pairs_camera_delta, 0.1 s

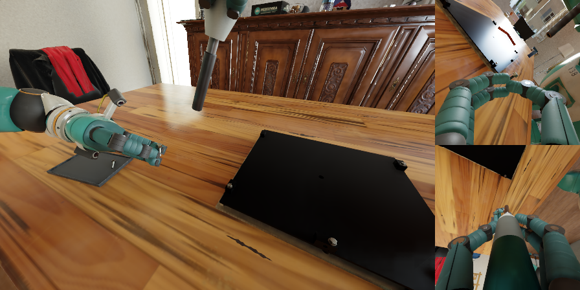R 6 -129 130, -31 77 56, -3 58 -82, 24, tips 0 -22 145, 12 19 146, -12 18 147. L -93 18 254, 94 33 -7, -1 -17 -99, 0, tips 0 6 129, 12 -5 130, -12 -4 130. Base. Camera 1002, 0 -84 -54

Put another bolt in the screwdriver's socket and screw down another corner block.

R: position x=-8 y=+6 z=+5 rotation rx=+2.0 ry=-4.7 rz=-1.9 grip=-15 thumb thumb_x=+0 thumb_y=+23 thumb_z=-10 index index_x=+0 index_y=-20 index_z=-8 middle middle_x=+0 middle_y=-15 middle_z=-5 | L: position x=+26 y=-4 z=-13 rotation rx=-4.5 ry=+4.2 rz=-7.4 thumb thumb_x=+0 thumb_y=-2 thumb_z=-1 index index_x=+0 index_y=+1 index_z=+0 middle middle_x=+0 middle_y=+0 middle_z=+0 | base forward=+0 left=+0 turn_left=+0.0
